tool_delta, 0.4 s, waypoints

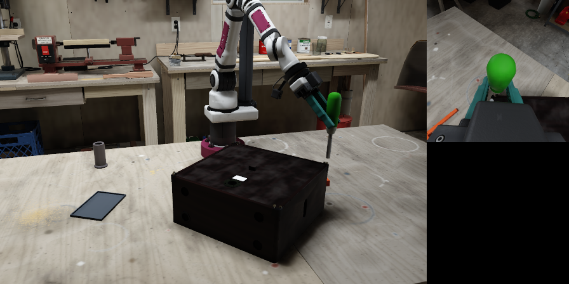R 309 291 954, 55 72 -43, -62 1 -78, 29. Camera 553, 0 34 94, 100 0 0

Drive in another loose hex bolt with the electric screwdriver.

R499500502500501499471
